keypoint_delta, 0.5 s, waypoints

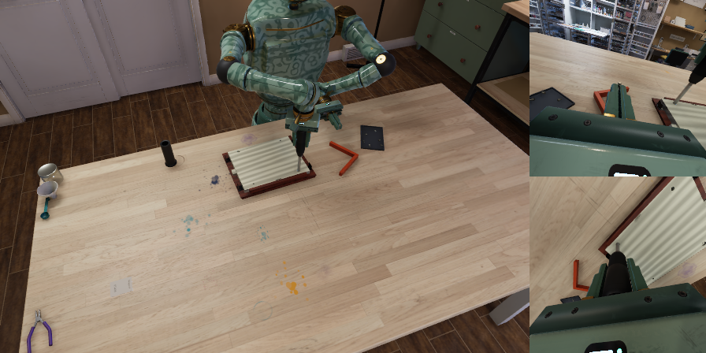R 116 855 929, 0 100 -1, -98 0 20, 33. L 282 924 1099, 32 10 -94, -95 0 -32, 2. Base. Camera 1030, -1 74 67, 100 1 0

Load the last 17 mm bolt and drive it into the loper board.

R499456500469499508533499494 L500500500504501501496501498 B500500500
